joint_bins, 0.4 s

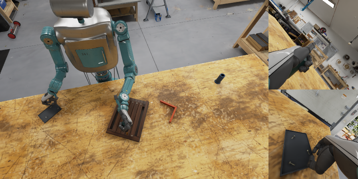R joints 5 10 -4 123 -33 -109 84, 390 -370 9, 16 -5 -99, 1 -100 5, 3, tips 18 34 106, 18 60 108, 6 44 74. L joints 46 9 -23 74 -41 -20 149, 755 148 242, 77 -63 7, -63 -77 -5, 0, tips 65 -95 80, 22 -33 67, 5 -29 63. Torso joints 255. Base. Camera 965 223 961, -54 6 -84, 14 99 -3

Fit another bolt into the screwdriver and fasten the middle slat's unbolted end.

128 128 128 128 128 128 128 7 128 128 128 128 128 128 128 128 128 128 127 128 128 127 128 128 0 128 128 128 128 128 128 128 128 128 128 128 128 128
